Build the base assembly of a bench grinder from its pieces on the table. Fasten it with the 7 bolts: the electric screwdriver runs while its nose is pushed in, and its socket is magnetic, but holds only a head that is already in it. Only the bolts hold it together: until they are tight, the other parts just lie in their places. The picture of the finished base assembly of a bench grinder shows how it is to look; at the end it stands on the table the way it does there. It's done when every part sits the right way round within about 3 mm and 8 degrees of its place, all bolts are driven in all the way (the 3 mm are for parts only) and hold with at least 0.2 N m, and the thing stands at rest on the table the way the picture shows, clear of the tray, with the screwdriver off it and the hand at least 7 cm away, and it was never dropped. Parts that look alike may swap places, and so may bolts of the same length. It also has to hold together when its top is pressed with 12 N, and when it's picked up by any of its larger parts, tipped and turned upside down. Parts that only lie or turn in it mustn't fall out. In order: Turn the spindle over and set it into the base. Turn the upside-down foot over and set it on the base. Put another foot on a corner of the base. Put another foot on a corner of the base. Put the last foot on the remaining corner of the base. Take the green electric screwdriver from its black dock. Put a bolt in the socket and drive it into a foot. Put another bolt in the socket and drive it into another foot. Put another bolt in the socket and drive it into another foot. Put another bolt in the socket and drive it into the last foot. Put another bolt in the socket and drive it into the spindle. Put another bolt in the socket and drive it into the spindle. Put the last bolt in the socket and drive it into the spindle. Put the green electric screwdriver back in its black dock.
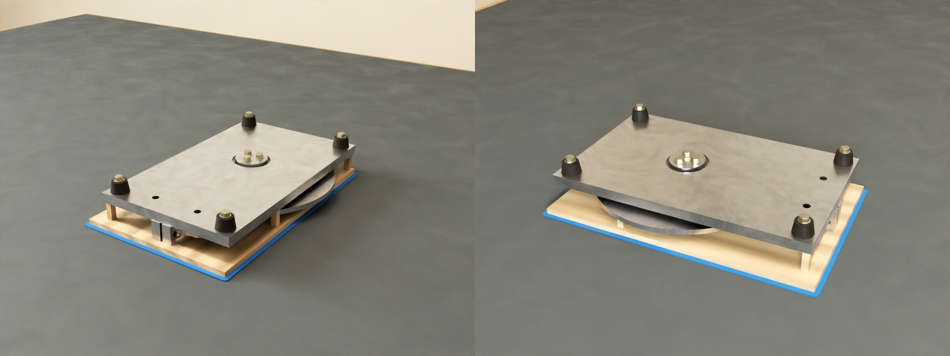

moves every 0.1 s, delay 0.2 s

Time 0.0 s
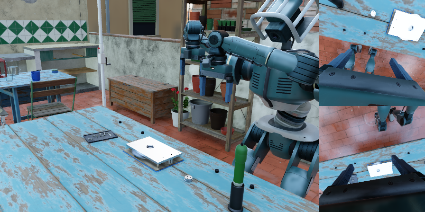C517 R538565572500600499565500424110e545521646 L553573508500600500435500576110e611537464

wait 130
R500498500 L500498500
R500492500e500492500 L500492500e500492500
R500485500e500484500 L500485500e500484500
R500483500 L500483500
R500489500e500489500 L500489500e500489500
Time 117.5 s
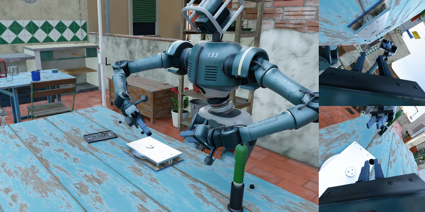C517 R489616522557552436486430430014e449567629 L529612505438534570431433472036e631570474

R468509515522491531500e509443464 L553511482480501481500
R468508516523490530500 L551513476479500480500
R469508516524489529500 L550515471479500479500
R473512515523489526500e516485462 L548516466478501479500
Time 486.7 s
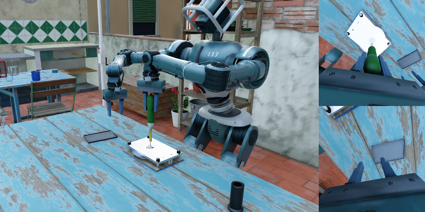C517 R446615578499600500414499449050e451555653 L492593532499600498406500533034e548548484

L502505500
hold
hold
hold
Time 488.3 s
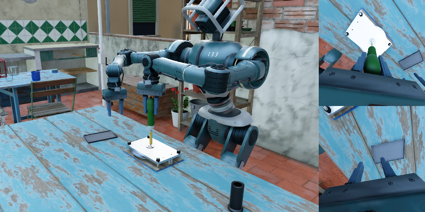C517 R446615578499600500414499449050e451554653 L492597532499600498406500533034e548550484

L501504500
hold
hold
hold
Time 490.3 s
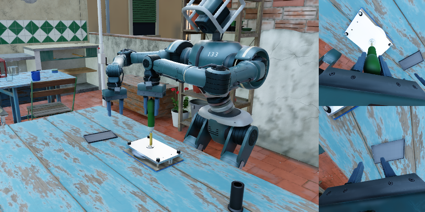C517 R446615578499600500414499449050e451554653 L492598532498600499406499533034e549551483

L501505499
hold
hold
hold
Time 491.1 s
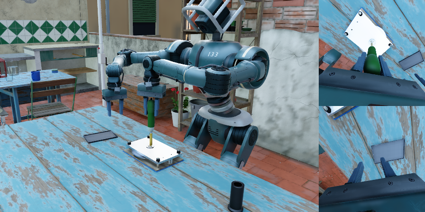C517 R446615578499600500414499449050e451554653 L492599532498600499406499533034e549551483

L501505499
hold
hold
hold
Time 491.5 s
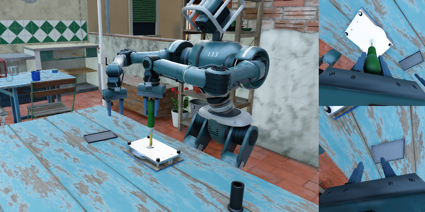C517 R446615578499600500414499449050e451554653 L492599532498600499406499533034e549551483

hold
hold
hold
L501505499
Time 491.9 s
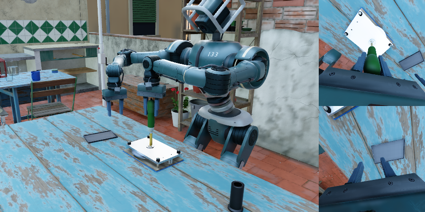C517 R446615578499600500414499449050e451554653 L492599532498600499406499533034e549551483

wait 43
L501499499
L502490499
L509482491
L519475480
L526478469
L530486462
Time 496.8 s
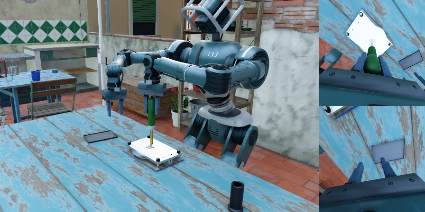C517 R446615578499600500414500449050e451555653 L493595531499600499406500533034e550549482

L532490458
L531491458
L530491458
L531492458
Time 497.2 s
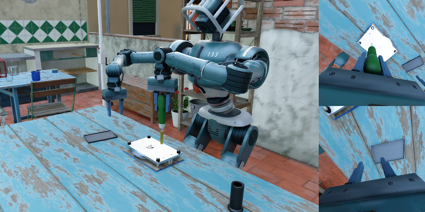C517 R446615578499600500414500449050e451554653 L505588515499600498406500533034e566547472

L532491459
L533491460
L533491460
L533492459
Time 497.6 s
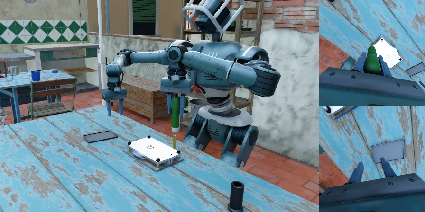C517 R446615578499600500414500449050e451554653 L518585496499600499406500533034e585547466

L533493459
L534494459
L534493459
L534491459
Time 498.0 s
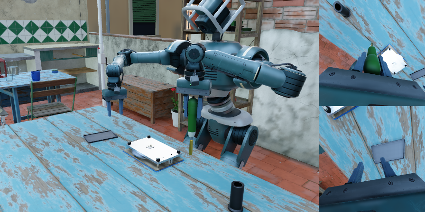C517 R446615578499600500414500449050e451554653 L531582478499600499406500533034e603547465

L533490460
L533491459
L532492459
L531492460e516496506
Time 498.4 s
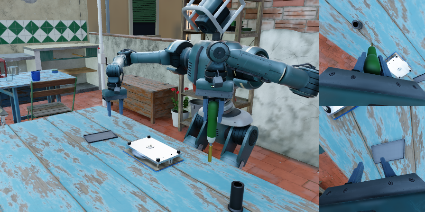C517 R446615578499600500414500449050e451554653 L545578460499600499406500533034e617547466

L526495465
L523501471
L515510481
L506515491
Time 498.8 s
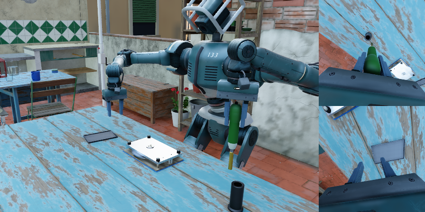C517 R446615578499600500414500449050e451555653 L558576443499600499406500533034e624547469

L500512498
L499505500
hold
hold
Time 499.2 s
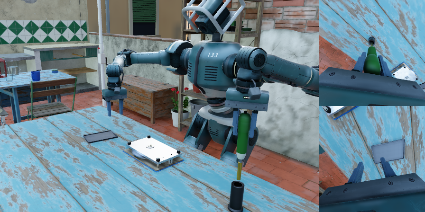C517 R446615578499600500414500449050e451555653 L561581437499600498406500533034e627548469

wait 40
L500500501
L501506501
L501514500
L501523499
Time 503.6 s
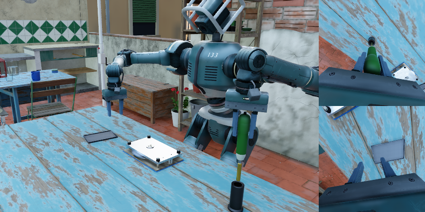C517 R446615578499600500414500449050e451555653 L561582438499600498406500533034e627548469

L501529500
L501532500
L501531499
L501526499
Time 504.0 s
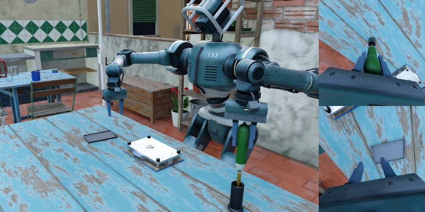C517 R446615578499600500414500449050e451555653 L562591438500600498406500533034e629550470

L500518501
L500513501
L500510500
L500506500
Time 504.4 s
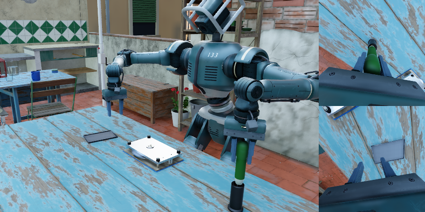C517 R446615578499600500414500449050e451555653 L562603437500600498406500533034e630553471

hold
hold
hold
hold
hold
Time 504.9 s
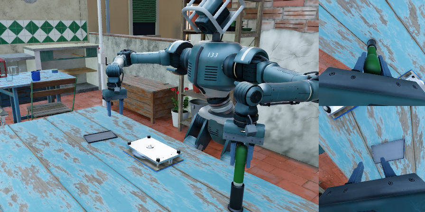C517 R446615578499600500414500449050e451555653 L562605438499600498406499533034e630553471

L501501500500500499524
L501502500
hold
hold
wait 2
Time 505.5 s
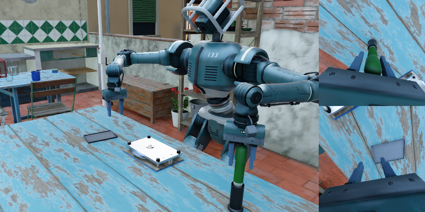C517 R446615578499600500414500449050e451555653 L562606437499600498406500533052e630553471

hold
L500495500
L500487500
L500475501
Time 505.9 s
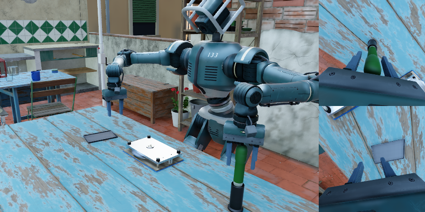C517 R446615578499600500414500449050e451555653 L562605438500600498406500533058e630553471

L501463501
L501457501e497489498
L501456501
L500464500
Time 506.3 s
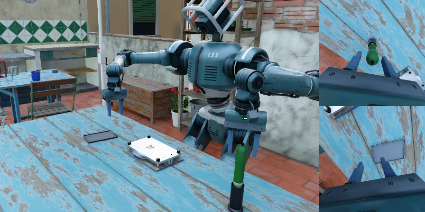C517 R446615578499600500414500449050e451555653 L562593438499600498406500533058e630551471

L500474500
L499485500
hold
L500499500
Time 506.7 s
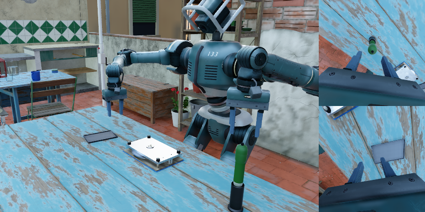C517 R446615578499600500414500449050e451554653 L562579438499600498406500533058e627548470

hold
L500500500
hold
hold
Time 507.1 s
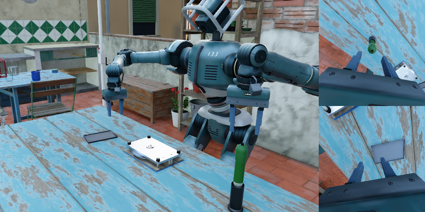C517 R446615578499600500414500449050e451554653 L562578438500600498406500533058e627547469

hold
hold
hold
hold
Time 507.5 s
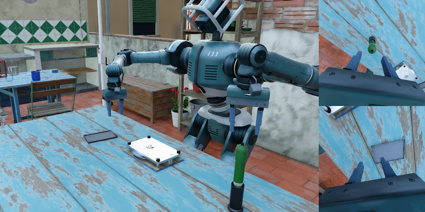C517 R446615578499600500414500449050e451554653 L562578438500600498406500533058e627547469

done
